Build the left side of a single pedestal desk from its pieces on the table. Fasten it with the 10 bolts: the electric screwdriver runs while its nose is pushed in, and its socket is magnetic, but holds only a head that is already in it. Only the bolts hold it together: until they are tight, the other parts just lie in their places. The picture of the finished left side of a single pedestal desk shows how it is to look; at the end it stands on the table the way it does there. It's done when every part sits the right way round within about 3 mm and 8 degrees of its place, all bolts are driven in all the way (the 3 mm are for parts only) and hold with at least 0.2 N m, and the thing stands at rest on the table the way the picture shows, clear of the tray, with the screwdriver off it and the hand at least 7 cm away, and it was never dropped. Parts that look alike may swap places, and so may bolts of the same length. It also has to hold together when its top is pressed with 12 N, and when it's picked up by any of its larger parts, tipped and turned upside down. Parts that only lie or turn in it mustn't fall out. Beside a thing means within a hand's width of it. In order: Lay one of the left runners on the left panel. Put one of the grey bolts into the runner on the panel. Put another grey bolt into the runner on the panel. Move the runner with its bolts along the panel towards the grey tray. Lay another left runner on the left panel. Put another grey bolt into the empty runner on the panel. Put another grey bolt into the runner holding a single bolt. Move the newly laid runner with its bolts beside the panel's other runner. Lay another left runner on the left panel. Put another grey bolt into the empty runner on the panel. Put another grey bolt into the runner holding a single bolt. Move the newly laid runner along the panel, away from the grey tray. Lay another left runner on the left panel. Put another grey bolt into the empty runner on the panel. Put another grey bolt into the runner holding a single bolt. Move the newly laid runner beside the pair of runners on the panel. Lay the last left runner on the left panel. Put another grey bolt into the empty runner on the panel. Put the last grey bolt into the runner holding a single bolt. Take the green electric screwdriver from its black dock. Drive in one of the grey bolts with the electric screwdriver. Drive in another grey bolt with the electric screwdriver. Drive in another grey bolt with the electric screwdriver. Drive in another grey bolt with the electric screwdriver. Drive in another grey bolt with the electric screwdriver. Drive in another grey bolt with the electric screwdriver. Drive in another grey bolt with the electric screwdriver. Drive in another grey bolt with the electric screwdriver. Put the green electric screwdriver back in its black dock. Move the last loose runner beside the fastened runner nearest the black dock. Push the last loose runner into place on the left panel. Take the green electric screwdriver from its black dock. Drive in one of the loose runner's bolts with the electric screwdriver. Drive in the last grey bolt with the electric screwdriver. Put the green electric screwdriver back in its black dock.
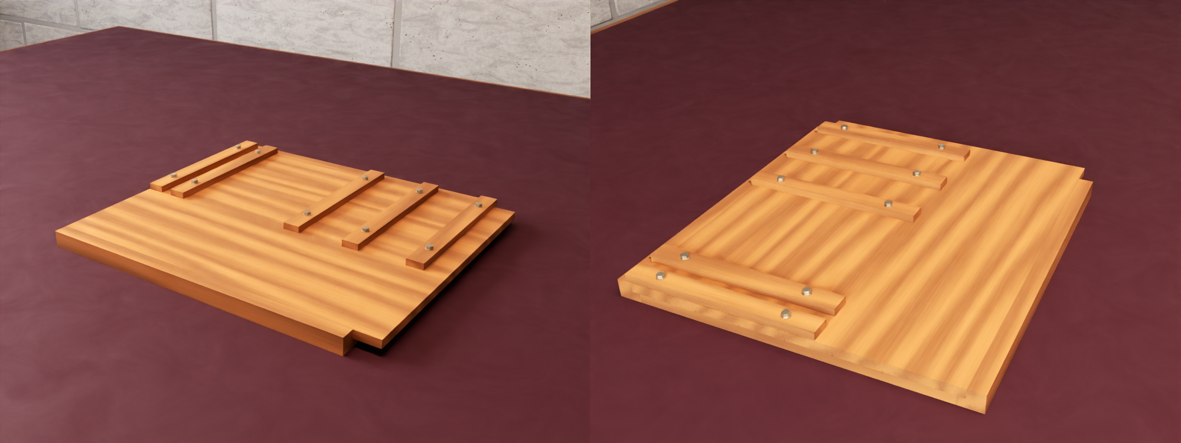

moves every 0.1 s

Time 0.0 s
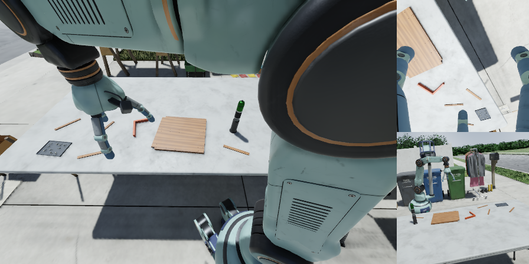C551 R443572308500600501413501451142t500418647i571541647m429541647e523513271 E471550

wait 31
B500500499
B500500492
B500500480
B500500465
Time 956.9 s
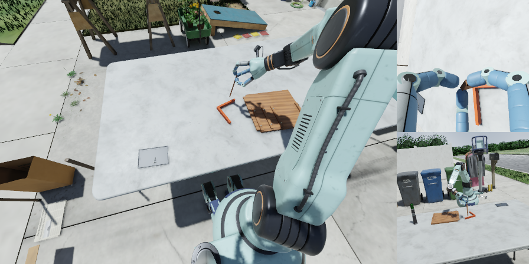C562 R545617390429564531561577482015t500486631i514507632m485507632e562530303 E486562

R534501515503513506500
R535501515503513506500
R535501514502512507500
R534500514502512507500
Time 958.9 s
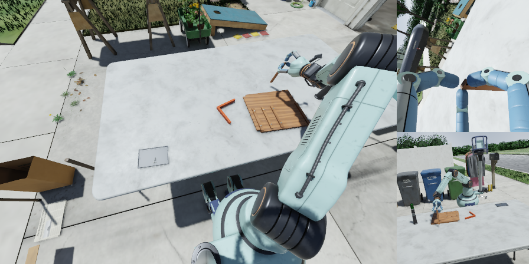C562 R619621421484535592506593465015t500486631i514507632m485507632e585546309 E486562

R510519482502503500500
R506517473
R506509467
R506502465
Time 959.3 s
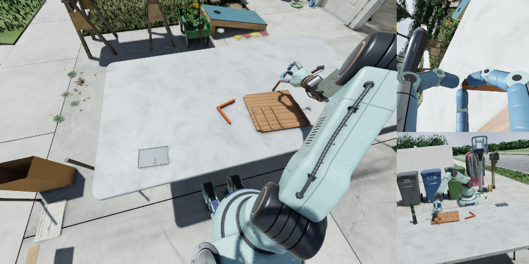C562 R622626408486534593505594466015t500486631i514507632m485507632e588545307 E486562

R506501463
R506502463
R506505464498499500500
R505509466497499500500
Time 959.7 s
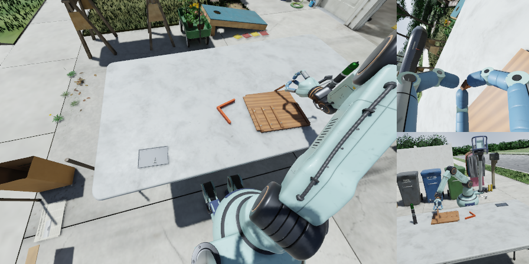C562 R625627392486535592506594465015t500486631i514507632m485507632e590539301 E486562

R505515467497500500500
R505520468497500500500
R505524471496499500500
R504520478497499499500
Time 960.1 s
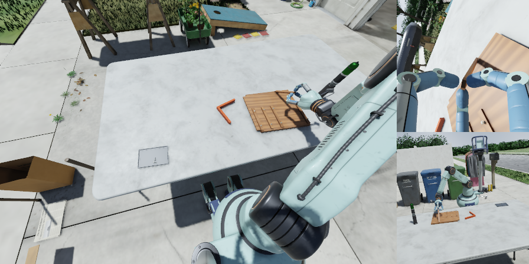C562 R627636379485540591506592461013t500486631i512507631m487507631e594539298 E486562

R502510490t500501500i497499499m503499499
R500503498499500500500
Rt500501500
Rt500501500
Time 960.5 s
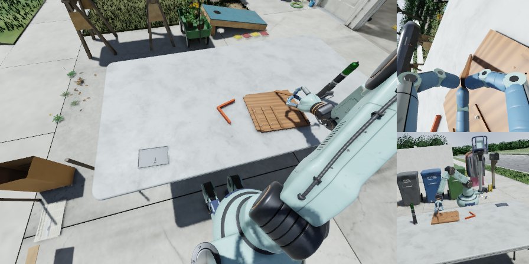C562 R627638377486541590506591460009t500487631i510506630m489506630e595540298 E486562

Rt500499501i502501502m498501502
hold
Rt500499501i502501502
R500503498
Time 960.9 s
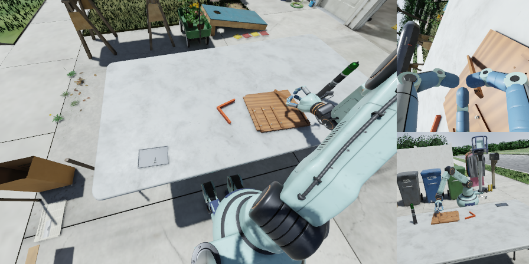C562 R627638377485541590506591460012t500486632i512507632m488507632e595540298 E486562

R502514490498500500500
R504526483497500500500
R503532482497500499500
R502532485496500499500
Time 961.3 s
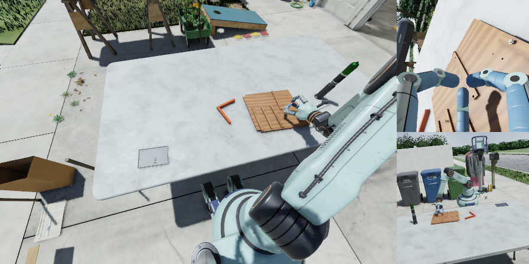C562 R628649371486544588507590456012t500486632i512507633m487507632e599544298 E486562

R502527490
R501520494498500500500
R500510498
hold
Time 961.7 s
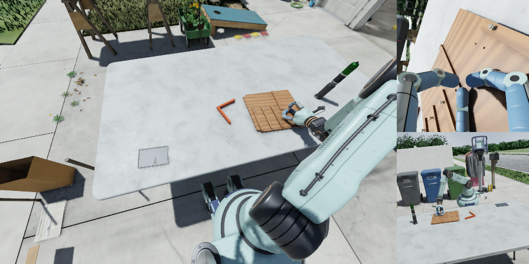C562 R628656368486547587507588454012t500486632i512506632m487507632e603549300 E486562

hold
R500501500i500501500m500501501
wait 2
Ri500502501
hold
Rt500497501i503503501m498503501
Rt500496500i505505500m496504500
Rm495505500
Rt500498500i505505501m495505501
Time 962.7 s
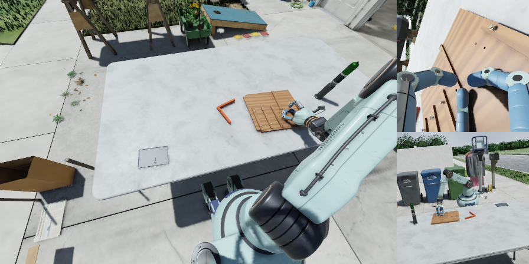C562 R628656368486547587507588454018t500482632i515508631m485508632e602549300 E486562

Rt500498500i505506501m495505501
Rt500495500i508508501m492507501
Ri508508501m492507501
Ri508508502m493507502
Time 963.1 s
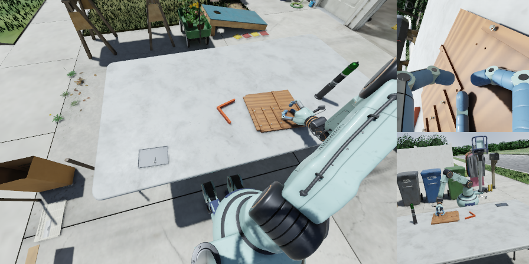C562 R628656368486547587508588454028t500478632i519510631m481510631e602549300 E486562

Rm494507502
R500501499i505507503m495506503
R500498497m496506503
R501492496499499497500m498505502
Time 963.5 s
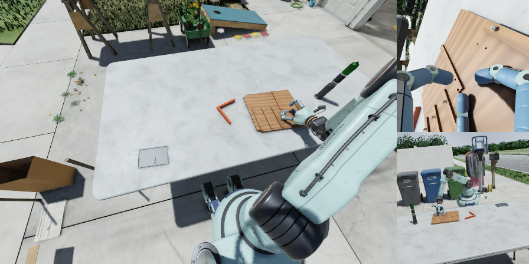C562 R628655368486547587507588453036t500477632i524514633m476514633e602548299 E486562

R502486495498497493500t500498500m498504501
R501485499495491485500i499498500m501499499
R501487504491485476500i497496499m502496499
R501489508489481471500i497496499m503496499
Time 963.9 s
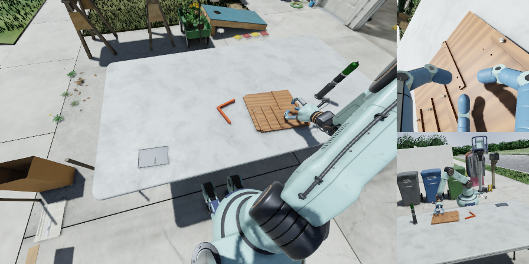C562 R629649367486557581533580450039t500475632i524515634m476515633e597540296 E486562

R501490508489479471500t500498500i499498499m501498499
R501490508488477472500
R500491509488476473500
R500491509488474475500
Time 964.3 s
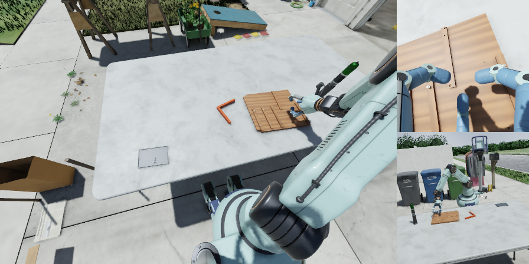C562 R630646370489575565578547459037t500473632i523513633m477513633e589534296 E486562

R501491509487472476500t500498500i502501500m498501500
R501492508487471478500
R501492508487470480500
R500492509486469482500
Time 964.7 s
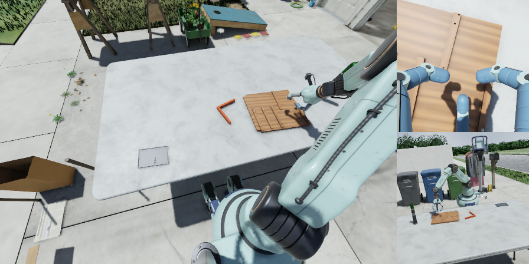C562 R630642374492589545599512495041t500471632i524514633m475514633e585534298 E486562

R501492508486468484500t500498500i502501500m498501500
R501492508486467486500
R501492508485466487500i502501500m498501500
R501493508485467490500
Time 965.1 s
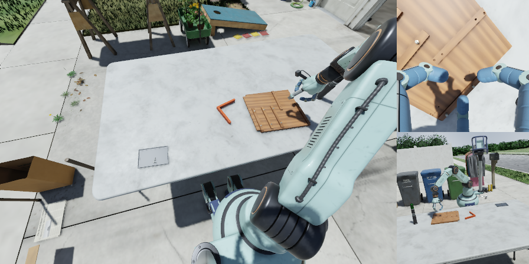C562 R631639377496597522590494544045t500470632i526515633m474515633e584538304 E486562

R501493508485466492500
R501494507488471494500
R500495505490478496500
R500497503494487499500
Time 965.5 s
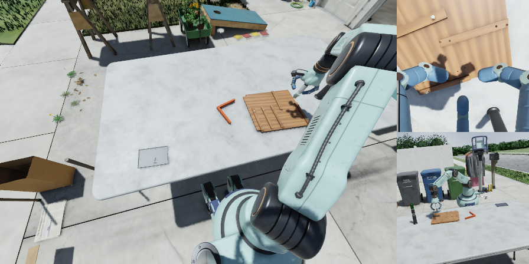C562 R632636379500600502562499578046t500469632i527516633m473515633e585547310 E486562

hold
hold
hold
hold
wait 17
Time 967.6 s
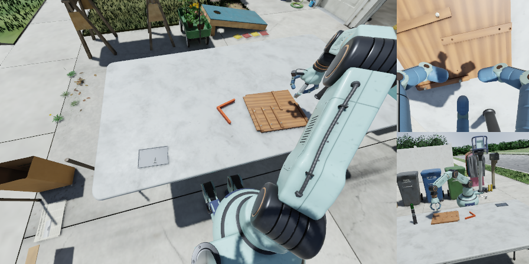C562 R632636380499600500559500581046t500469632i527516633m473515633e585548311 E486562

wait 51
B500497500
B500489500
B500481500
B500476500
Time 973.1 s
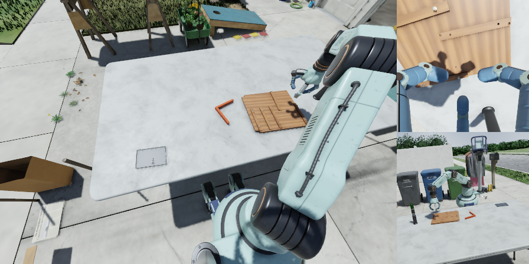C562 R632635380499600500559500581046t500469632i527516633m473515633e586548311 E486562

R501501500 B499477500
B499482500
B500490500
hold
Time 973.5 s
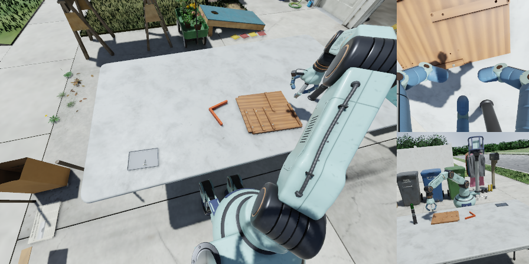C562 R631636380499600500559500581046t500469632i527516633m473515633e584548311 E486562

hold
hold
hold
hold
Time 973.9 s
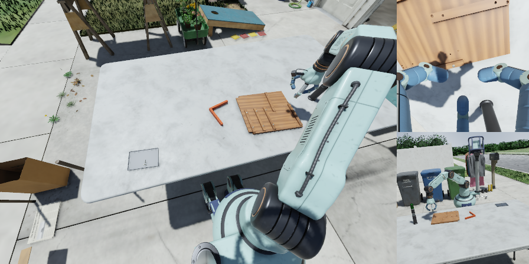C562 R631636380499600500559500581046t500469632i527516633m473515633e585548311 E486562

hold
hold
hold
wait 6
R499500500500502500500
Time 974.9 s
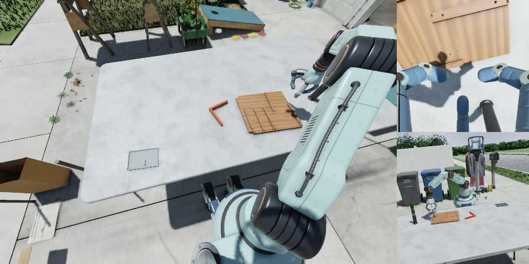C562 R631636380499600500559500581046t500469632i527516633m473515633e585548311 E486562

R498500501500506500500
R495500503500511500500
R492500505500518500500
R489500506500525500500
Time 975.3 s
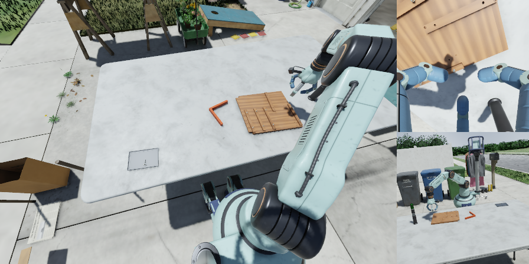C562 R629636381500600500575500566046t500469632i527516633m473515633e584548311 E486562

R487501507499531500500
R485501508499535500500
R485500508500536500500
R485499508500536500500
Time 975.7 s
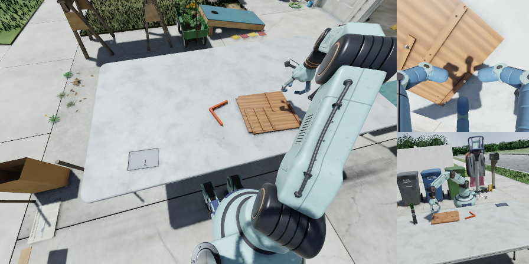C562 R622636385500600500598500519046t500469632i527515633m473515633e581548313 E486562

R485500508500536501500
R485501508500536500500
R485500508500535500500
R486500508500533500500
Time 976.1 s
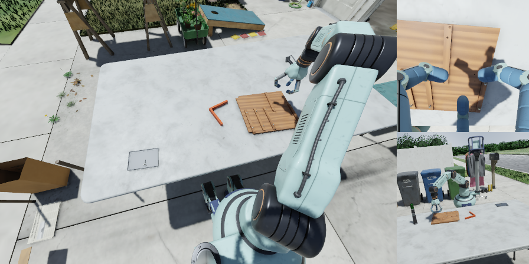C562 R616636388500600500594500465046t500469632i527515633m473515633e578548314 E486562

R488500507500529500500
R491500505500523500500
R494500503500515500500
R496500502500509500500
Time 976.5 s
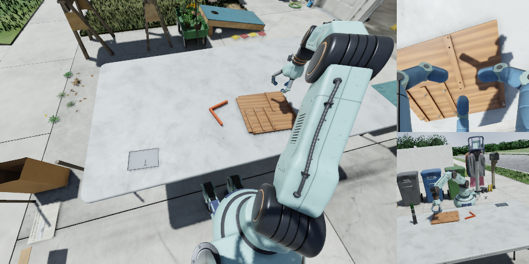C562 R612636390500600500579500439046t500469632i527515633m473515633e576548315 E486562

hold
hold
hold
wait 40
R499502501500503500500
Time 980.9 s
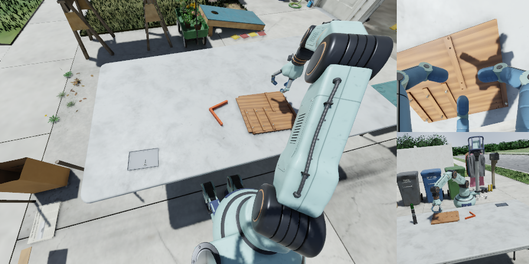C562 R612636390500600500578500437046t500469632i527515633m473515633e576548315 E486562

R498506504500507501500
R495513509500514501500i498499499m502499499
R492521514500523500500t500504498i492495496m508495496
R491526518500529500500t500509496i486492492m514492492
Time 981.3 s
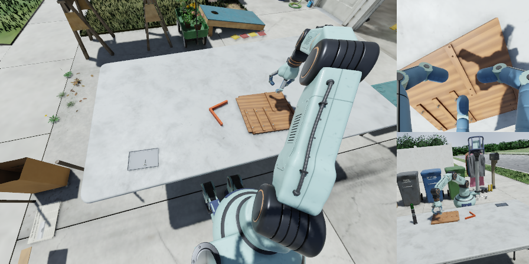C562 R610641394500600500562500422041t500470632i524514631m476514631e576554318 E486562

R491530519500533500500t500516492i479488487m521488487
R491531518500532500500t500513495i485491492m515491492
R492528516500527500500t500509497i491495497m509495497
R494522512500519500500t500493507i512507510m489507510
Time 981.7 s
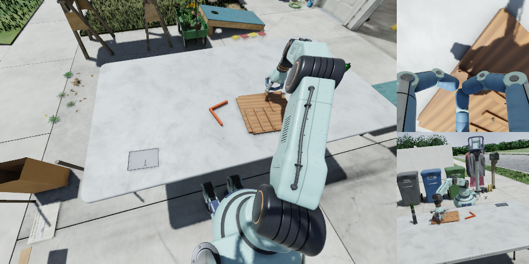C562 R606654402500600500520500402004t500486625i508503623m493503622e576567324 E486562

R497516506501511500500m487508510
R499512502501505500500
R500508500
R500504500
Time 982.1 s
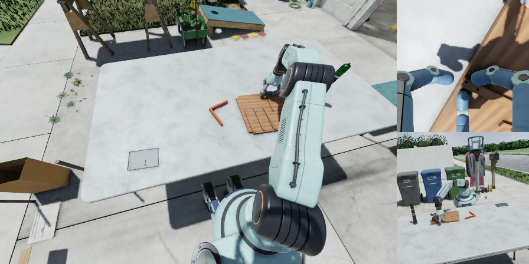C562 R605660404500600500510500401028t500477633i519511632m481511632e576571326 E486562

Rm499501501
hold
hold
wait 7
Rt500505500i496498501m504498500
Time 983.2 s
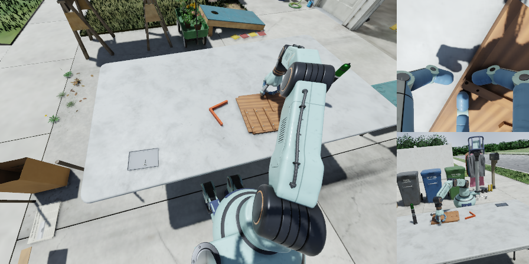C562 R605660404500600500510500401029t500477633i520511632m480511633e576571326 E486562

R500501500
R500502500t500505500i496498500m505497500
Rt500504500i495497500m505497500
Rt500501500i498499500m502499500
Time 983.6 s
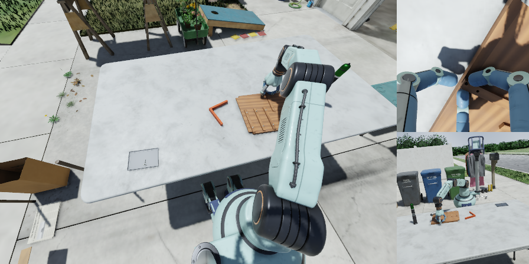C562 R605661404500600500510500401017t500484633i515508633m486508633e576572326 E486562

Rt500501499i497498498m503498498
Rt500501498i497498497m503498497
Rt500502499i496498498m504498498
Rm504499498
Rt500501500
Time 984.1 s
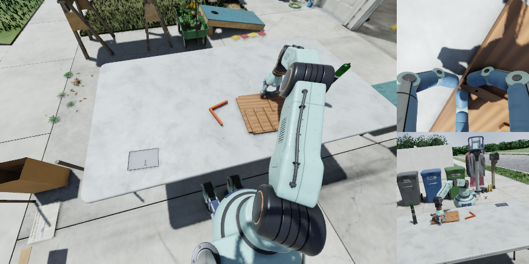C562 R605661404500600500510500401015t500485631i514507632m486507632e576572326 E486562

hold
hold
hold
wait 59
R500499500
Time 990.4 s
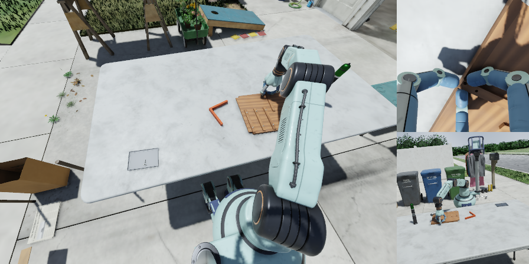C562 R605661404500600500510500401015t500486631i514507632m486507632e576572326 E486562

R501494500501500500500
R501488500504500501500
R501482499508500501500
R501477498514499501500
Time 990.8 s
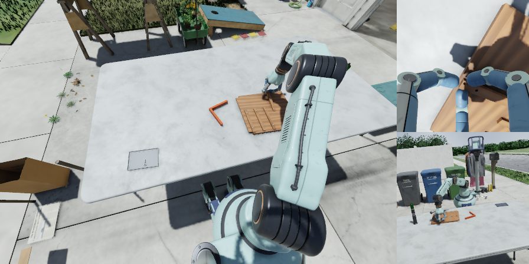C562 R605655404499600509511509401015t500486631i514507632m486507632e575564323 E486562

R501473498520499503500i496499498
R502472497525499503500
R503473497527499503500
R504473498527500503500
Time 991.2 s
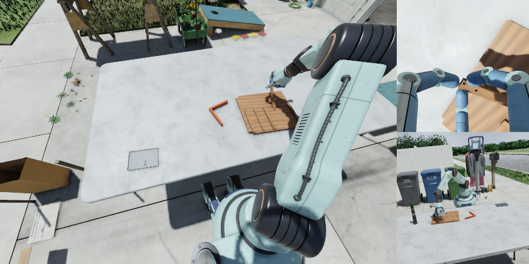C562 R606642404494589545511545412014t500486631i514506632m486507632e574543312 E486562

R504474500525500504500
R504473503525499504500
R503472506526499503500
R503473510525499503500
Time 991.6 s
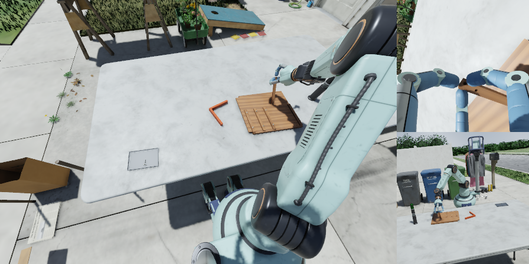C562 R607630406490566574508575434014t500486631i514506632m486507632e575534304 E486562

R504476517522499502500
R503481523519499502500
R501485526517499503500t500501500i496499498m504499499
R500488523515498503500
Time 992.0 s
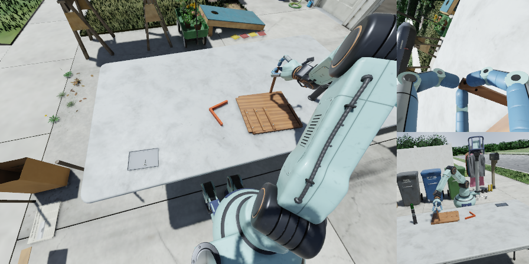C562 R608622416486544589506590457013t500486631i514506632m487506632e577537306 E486562

R501496514512499502500
R502504503508500501500t500499501i499501500m501501500
R503511491504500500500i498502500
R503514481t500499501m501502501
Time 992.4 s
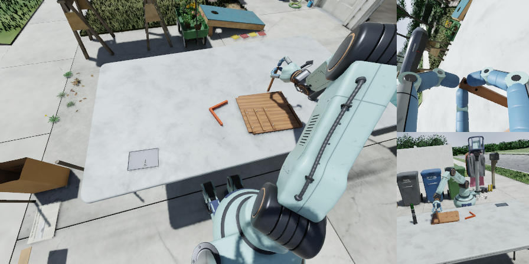C562 R609624415486535593505594465014t500486632i514507633m487507632e580542308 E486562

R504509477
R504504474i497500499
R504502472
R505502472m502501499
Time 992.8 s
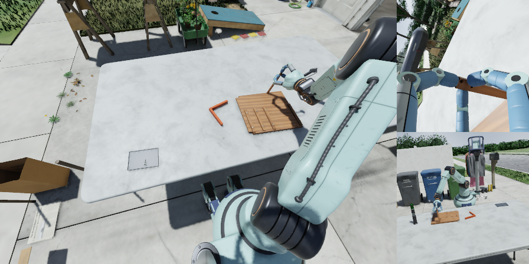C562 R611625404486534593505594466015t500485633i514508633m486507634e581538305 E486562

R505503473i497500499m503501499
R505503473
R504504473t500502500i496500498
R504505473499499500500i496499498m503500498
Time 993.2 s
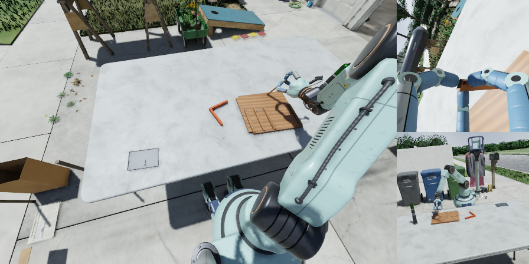C562 R613627391485535593505594466015t500486633i514508634m486508634e583535301 E486562

R504508474498500500500m504500498
R504511476497500500500
R504514478497499499500t500499500i495499497m504500498
R504517479497499499500
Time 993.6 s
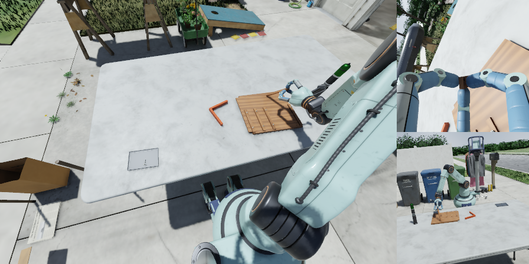C562 R614632381485538591506592462011t500486633i511507632m489508632e586534298 E486562

R504518479497500500500i500499500m500499500
R503520480497500500500i502500501m498499501
R503521482497500500500
R503522484497500500500
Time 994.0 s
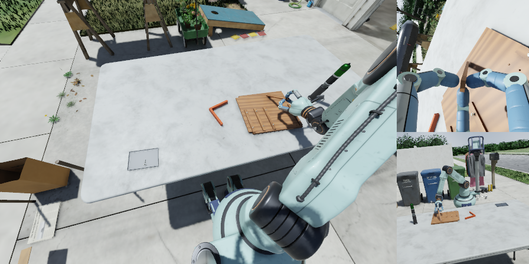C562 R616641372485542590506591458012t500485633i511507632m488507632e590537298 E486562

R502524485497500499500
R503524487497500499500i501500500
R503525489
R502523492498500500500
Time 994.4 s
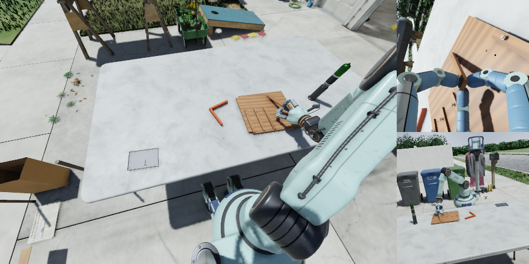C562 R617652366486545588507589455012t500485633i512507632m488507632e595542299 E486562

R501519494497500500500
R500512497
R500506499
hold
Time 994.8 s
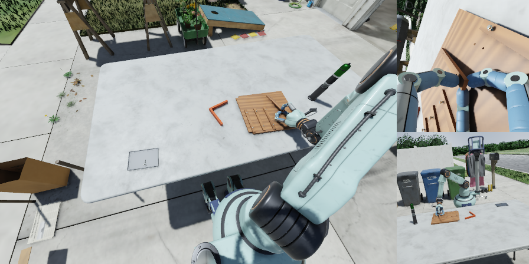C562 R617656365486547587507588454012t500485633i512507632m488507632e598546301 E486562

hold
Ri500501501
R500500500
hold
hold
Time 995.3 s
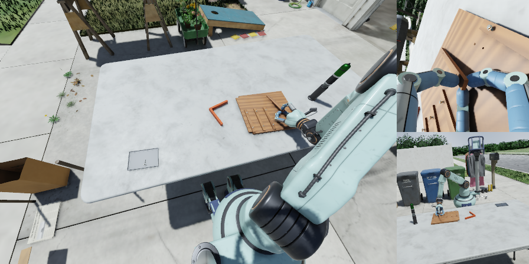C562 R617656365486547587507588453012t500485633i512507633m488507632e598545301 E486562

hold
Ri500501500
hold
hold
hold
